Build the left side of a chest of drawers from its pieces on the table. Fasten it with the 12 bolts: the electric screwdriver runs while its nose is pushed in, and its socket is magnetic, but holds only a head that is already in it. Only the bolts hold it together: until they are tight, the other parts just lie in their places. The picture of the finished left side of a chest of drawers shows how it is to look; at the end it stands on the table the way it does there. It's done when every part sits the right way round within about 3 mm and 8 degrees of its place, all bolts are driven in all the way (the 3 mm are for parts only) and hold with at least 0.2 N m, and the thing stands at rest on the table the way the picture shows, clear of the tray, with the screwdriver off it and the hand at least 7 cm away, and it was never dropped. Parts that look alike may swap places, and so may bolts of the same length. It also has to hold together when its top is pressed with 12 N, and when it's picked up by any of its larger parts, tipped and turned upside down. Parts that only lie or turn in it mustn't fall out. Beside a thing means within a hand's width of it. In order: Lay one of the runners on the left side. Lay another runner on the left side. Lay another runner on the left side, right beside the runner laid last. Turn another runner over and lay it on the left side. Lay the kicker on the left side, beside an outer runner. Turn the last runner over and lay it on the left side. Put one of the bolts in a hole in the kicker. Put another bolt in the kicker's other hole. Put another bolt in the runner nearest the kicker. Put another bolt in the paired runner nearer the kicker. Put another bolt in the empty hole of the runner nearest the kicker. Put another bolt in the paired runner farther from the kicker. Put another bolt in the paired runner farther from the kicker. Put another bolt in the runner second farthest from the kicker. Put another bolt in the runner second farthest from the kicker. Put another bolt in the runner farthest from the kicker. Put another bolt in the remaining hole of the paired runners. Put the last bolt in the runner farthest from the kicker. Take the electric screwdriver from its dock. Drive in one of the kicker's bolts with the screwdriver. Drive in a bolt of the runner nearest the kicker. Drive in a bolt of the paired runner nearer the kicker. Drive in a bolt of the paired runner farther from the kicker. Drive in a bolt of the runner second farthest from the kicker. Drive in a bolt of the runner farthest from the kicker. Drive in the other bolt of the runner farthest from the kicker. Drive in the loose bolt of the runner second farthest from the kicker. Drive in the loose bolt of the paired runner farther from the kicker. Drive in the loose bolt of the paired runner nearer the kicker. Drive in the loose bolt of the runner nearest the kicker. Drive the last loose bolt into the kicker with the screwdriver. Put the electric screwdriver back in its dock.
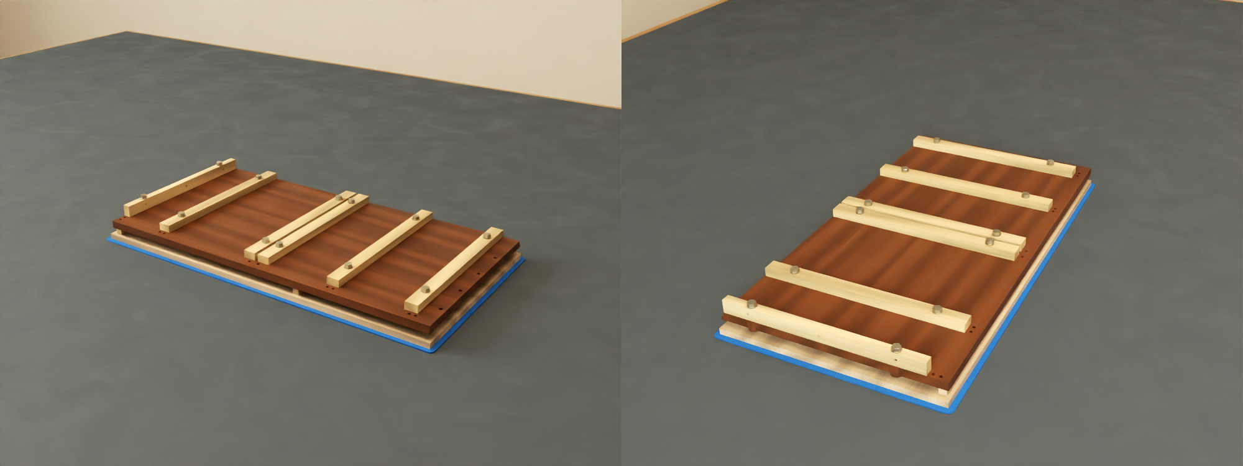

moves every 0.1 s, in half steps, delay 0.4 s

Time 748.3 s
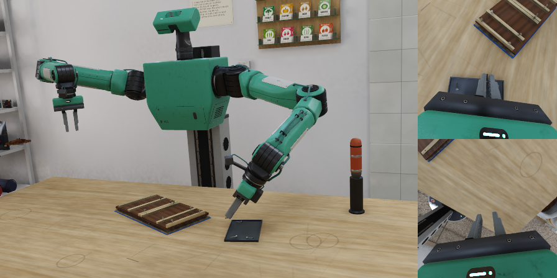C511 R362566677500600500406501466025e318507760 L505620567447583516529500596007e585547632

L432488544485514469500
L434490543485516469500e424480463
L433490541485516469500
L433492541485514469500
L435492540484514472500
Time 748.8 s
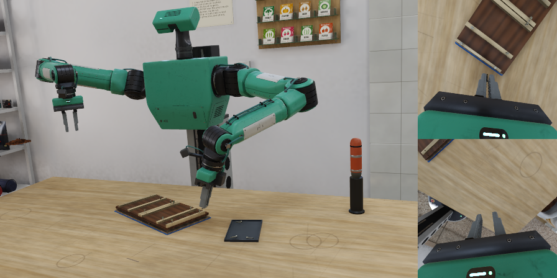C511 R362566677500600500406501466025e318507759 L486616579476596511542499591007e574540625

L435496540482516473500e397482476
L433496541482516471500
L433496541482516471500
L434498539481514474500
L433500537479514475500
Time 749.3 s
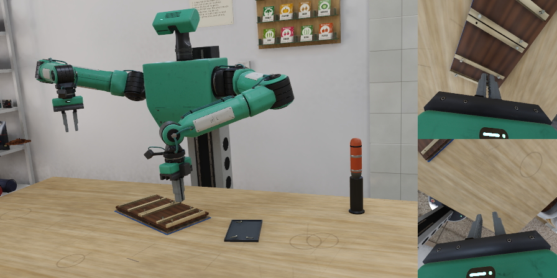C511 R362566677501600500406501466025e318508760 L468614590506600498554499584007e552535616

L434500539479516475500e376494511
L432502539477516476500
L433504537475514476500
L436512538478514477500
L444516532481512483500
